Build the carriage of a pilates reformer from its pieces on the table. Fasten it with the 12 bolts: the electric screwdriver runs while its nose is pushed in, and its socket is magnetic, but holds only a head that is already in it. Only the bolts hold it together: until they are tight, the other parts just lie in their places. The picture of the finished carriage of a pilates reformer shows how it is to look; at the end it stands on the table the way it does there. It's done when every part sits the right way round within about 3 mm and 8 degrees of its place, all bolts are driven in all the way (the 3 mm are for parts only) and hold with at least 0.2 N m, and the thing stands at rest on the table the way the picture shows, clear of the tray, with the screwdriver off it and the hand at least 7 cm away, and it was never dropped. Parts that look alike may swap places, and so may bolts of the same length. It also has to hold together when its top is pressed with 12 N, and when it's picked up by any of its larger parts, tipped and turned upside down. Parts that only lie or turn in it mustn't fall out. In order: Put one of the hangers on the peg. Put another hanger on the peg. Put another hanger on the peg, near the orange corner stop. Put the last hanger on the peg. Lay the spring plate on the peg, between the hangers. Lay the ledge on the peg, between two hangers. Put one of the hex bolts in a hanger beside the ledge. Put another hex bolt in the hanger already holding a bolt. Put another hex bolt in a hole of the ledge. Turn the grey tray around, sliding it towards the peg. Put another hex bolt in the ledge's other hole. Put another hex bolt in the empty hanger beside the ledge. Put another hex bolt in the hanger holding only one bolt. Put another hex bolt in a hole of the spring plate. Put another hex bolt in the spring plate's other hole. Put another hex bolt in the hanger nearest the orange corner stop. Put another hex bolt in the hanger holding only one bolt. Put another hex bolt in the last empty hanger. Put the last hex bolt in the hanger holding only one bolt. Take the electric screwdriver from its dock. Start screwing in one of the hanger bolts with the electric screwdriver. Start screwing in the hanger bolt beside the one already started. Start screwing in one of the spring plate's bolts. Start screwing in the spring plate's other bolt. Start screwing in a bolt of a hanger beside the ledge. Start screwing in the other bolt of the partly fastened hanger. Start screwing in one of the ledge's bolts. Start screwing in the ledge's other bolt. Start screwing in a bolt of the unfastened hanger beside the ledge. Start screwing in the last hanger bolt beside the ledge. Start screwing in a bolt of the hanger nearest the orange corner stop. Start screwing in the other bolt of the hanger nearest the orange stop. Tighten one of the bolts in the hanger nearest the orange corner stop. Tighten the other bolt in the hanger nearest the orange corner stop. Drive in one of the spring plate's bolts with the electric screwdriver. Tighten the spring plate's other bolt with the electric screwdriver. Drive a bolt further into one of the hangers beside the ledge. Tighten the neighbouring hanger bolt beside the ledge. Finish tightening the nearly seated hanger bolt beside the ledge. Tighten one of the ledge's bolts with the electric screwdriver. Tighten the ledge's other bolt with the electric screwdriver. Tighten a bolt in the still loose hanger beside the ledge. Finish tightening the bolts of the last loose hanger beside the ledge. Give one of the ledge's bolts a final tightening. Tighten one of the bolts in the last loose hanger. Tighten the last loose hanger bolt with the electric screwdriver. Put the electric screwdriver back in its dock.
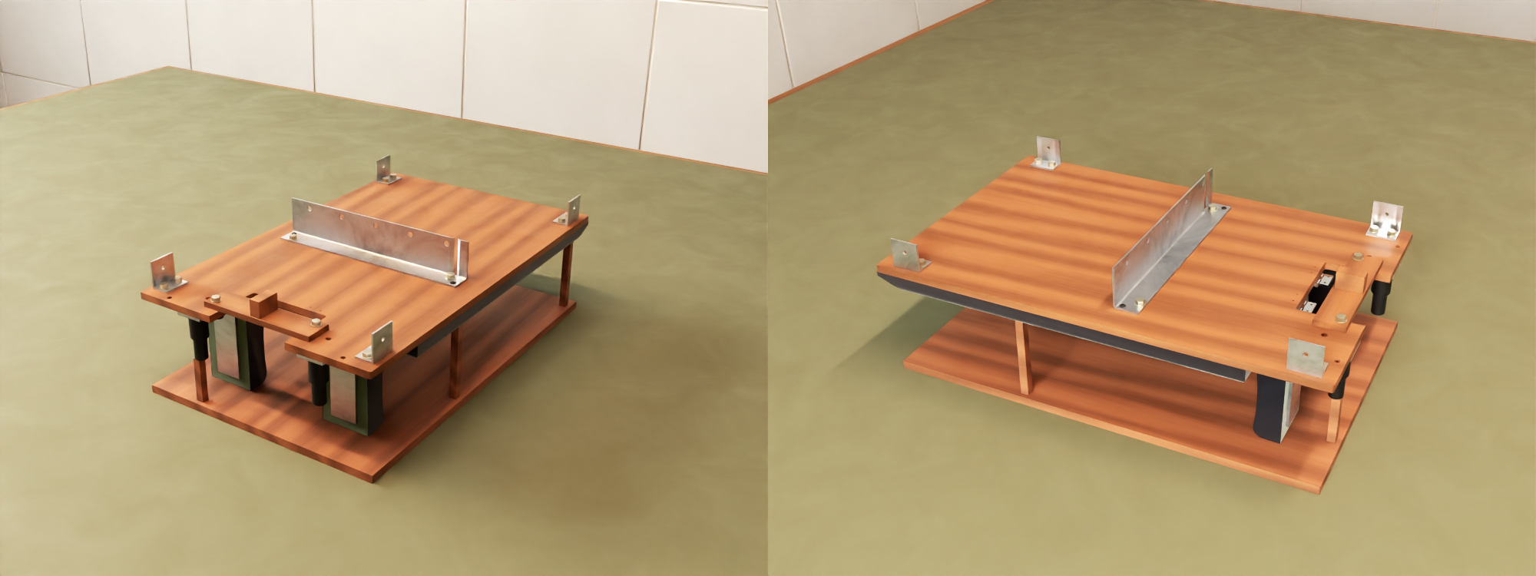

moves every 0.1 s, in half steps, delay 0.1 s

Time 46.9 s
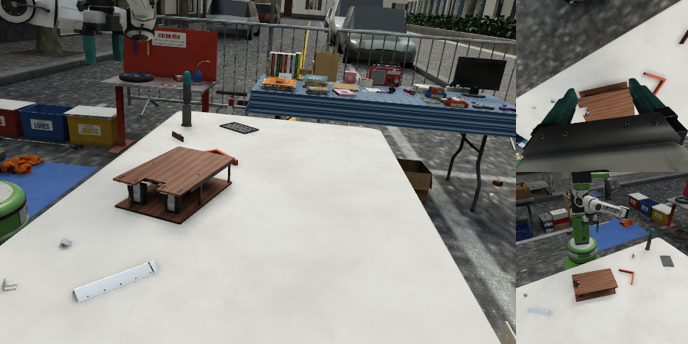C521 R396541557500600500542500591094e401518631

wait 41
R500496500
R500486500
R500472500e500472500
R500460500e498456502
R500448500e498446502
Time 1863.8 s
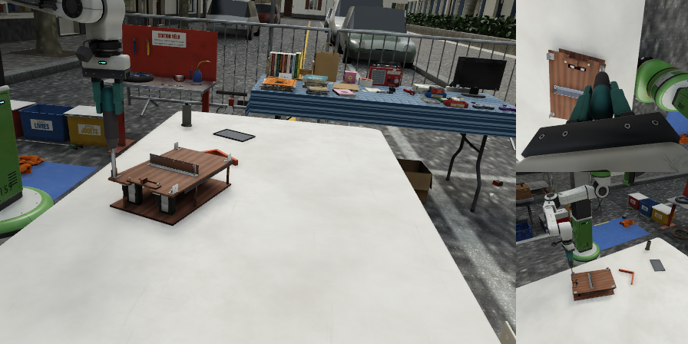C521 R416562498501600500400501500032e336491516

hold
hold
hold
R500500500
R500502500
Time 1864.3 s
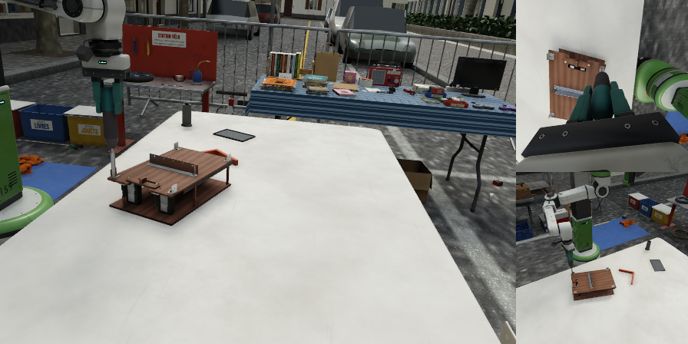C521 R416561498500600500400500500032e336490516

R500504500
R500508500
R500514500
R500512500
hold
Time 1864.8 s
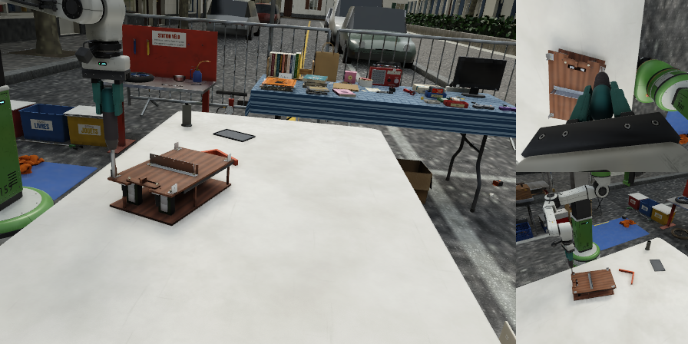C521 R416562498500600500400500500032e337491516

R498502500
R500494500
R498494502
hold
hold
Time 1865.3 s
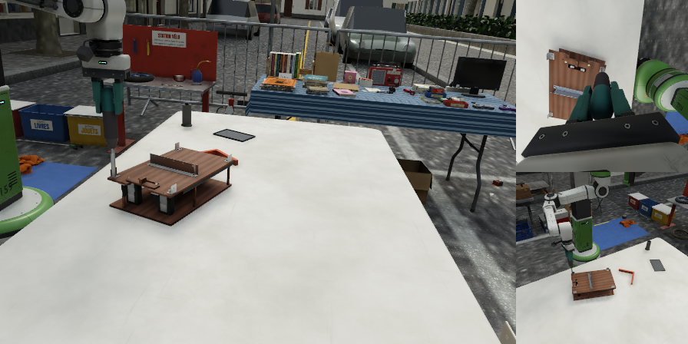C521 R416562498500600499400500500033e336490516

hold
R500500500
hold
hold
hold
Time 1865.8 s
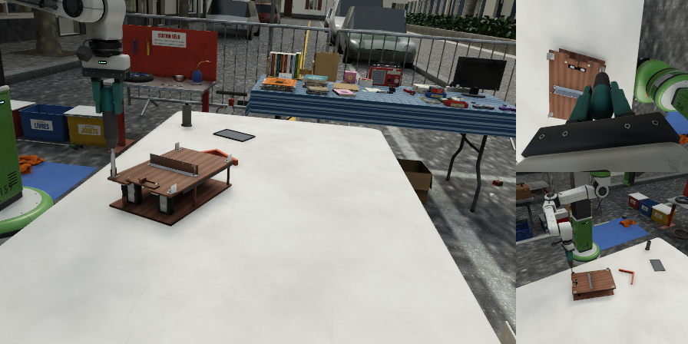C521 R416561498500600499400500500033e336490516

hold
hold
hold
hold
hold
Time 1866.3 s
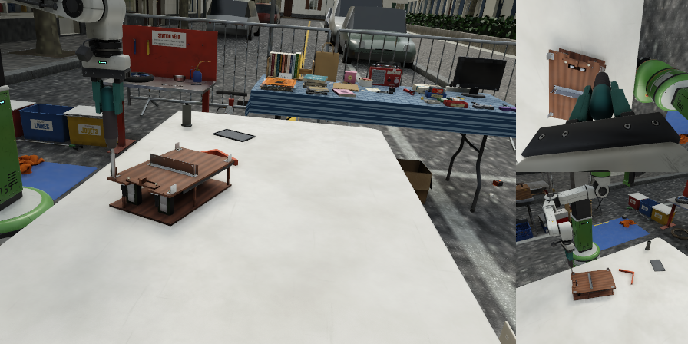C521 R416561498500600499400500500033e336490516

hold
hold
R500502500
R500508500
R500512500
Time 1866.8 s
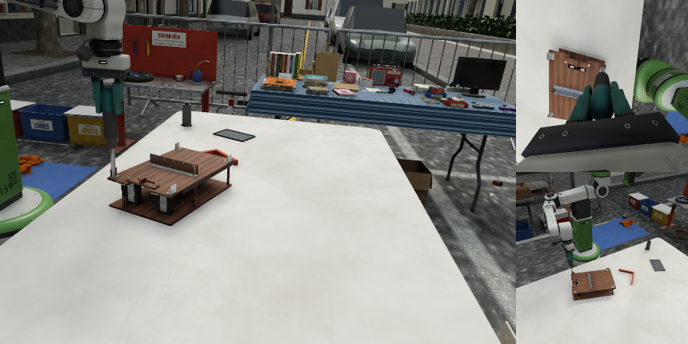C521 R416561498500600499400500500033e336490516

R500510500
hold
R498500500
R498496500
R500492500
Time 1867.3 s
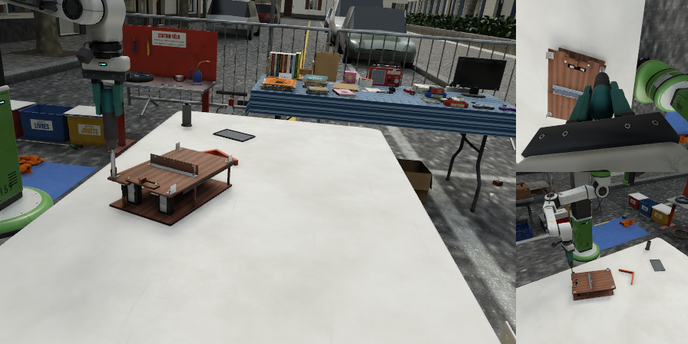C521 R416562498500600500400500499032e336491516

R500496500
hold
hold
hold
hold
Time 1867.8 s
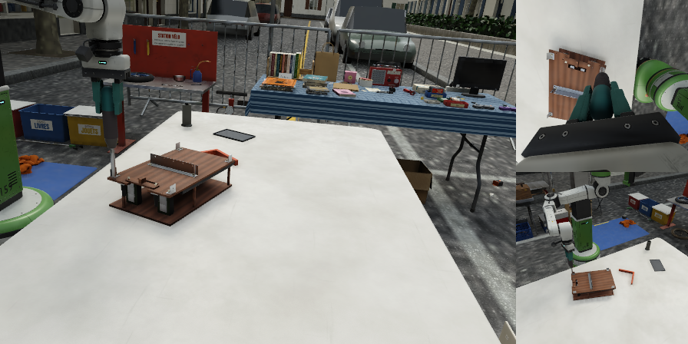C521 R416562498500600499400500500032e336490516

hold
hold
hold
hold
hold
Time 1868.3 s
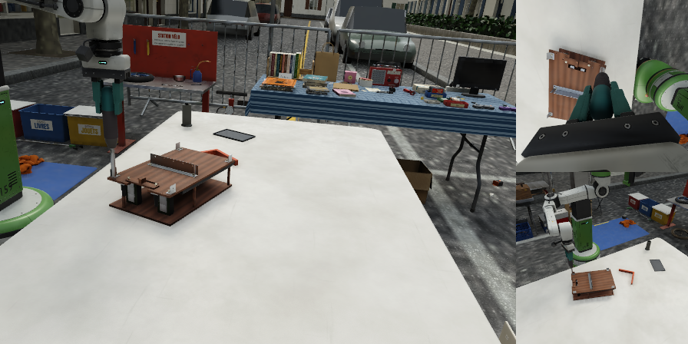C521 R416562498500600499400500500032e336490516

hold
hold
R500500500
hold
R500504500
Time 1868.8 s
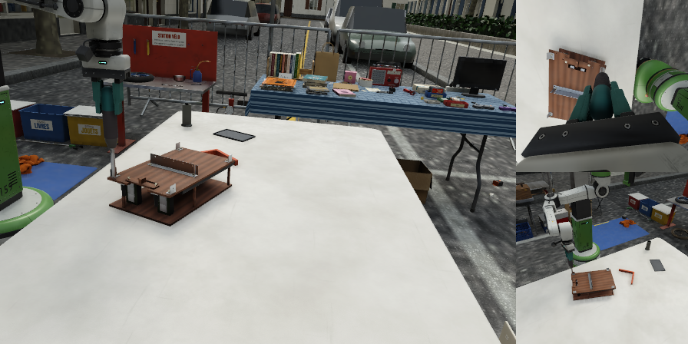C521 R416562498500600499400500500032e336490516

R500510500
R500514500
hold
R500504500
R500496500
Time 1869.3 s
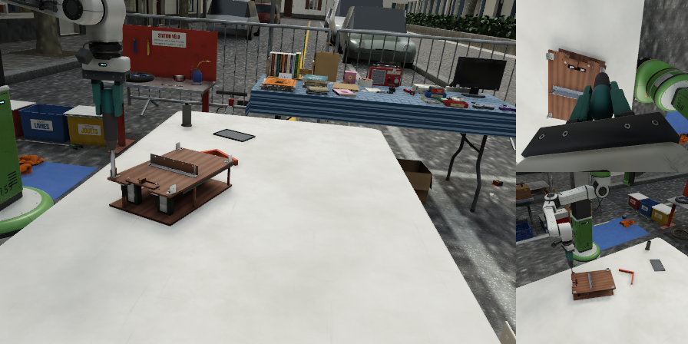C521 R416563498500600500400500500032e337491516

R500492500
hold
hold
hold
hold
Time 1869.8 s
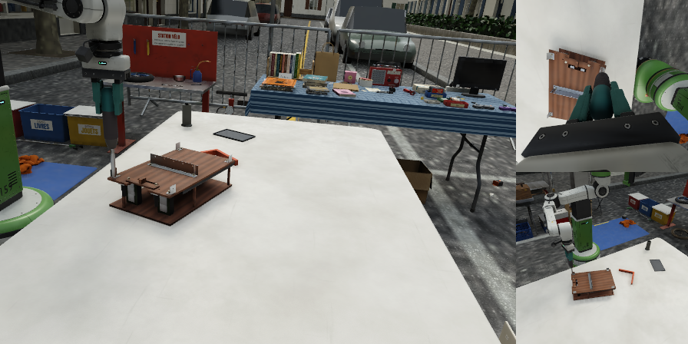C521 R416562498500600500400500500032e337490516

hold
hold
hold
hold
hold
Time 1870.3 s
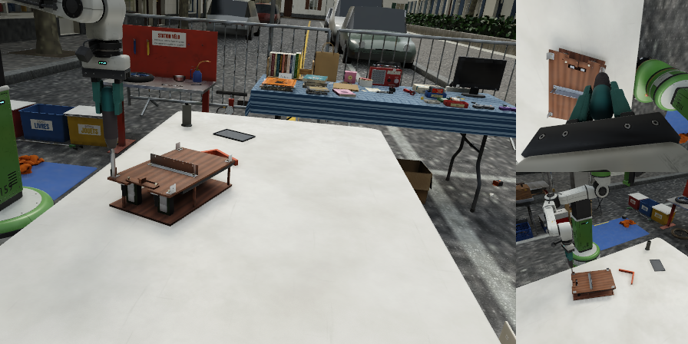C521 R416562498500600500400500500032e337490516

hold
hold
hold
hold
hold
